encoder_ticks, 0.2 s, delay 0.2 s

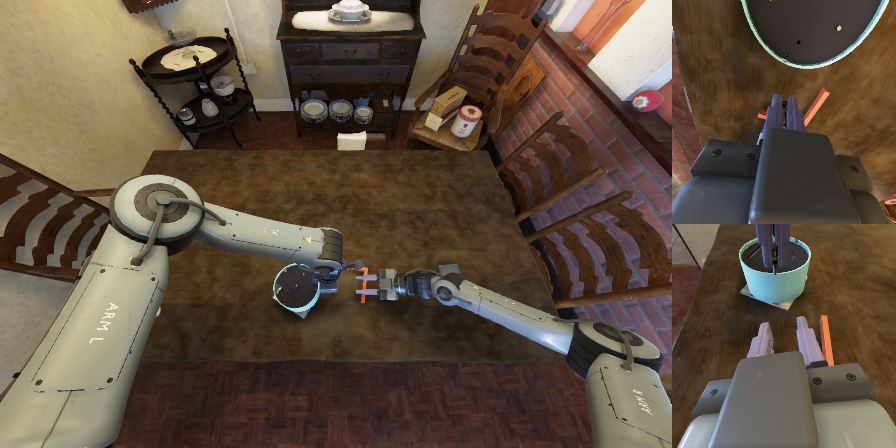R joints 41 49 -90 89 -13 28 23, 401 -83 104, 9 91 -41, 98 -1 17, 34. L joints 93 4 -128 98 -52 -2 -85, 397 21 144, 0 0 -100, 100 5 0, 7. Torso joints 765. Base. Head 0 62. Camera 224 0 879, 47 0 -88, 0 -100 0
2520,2603,1021,3060,1899,2363,2310,34,3106,2097,592,3160,1459,2028,1076,7,765,0,0,2048,2048,2753

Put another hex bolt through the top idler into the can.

2643,2690,922,3096,1817,2282,2020,34,3062,2199,631,3203,1411,1963,1202,0,764,0,0,2048,2048,2753
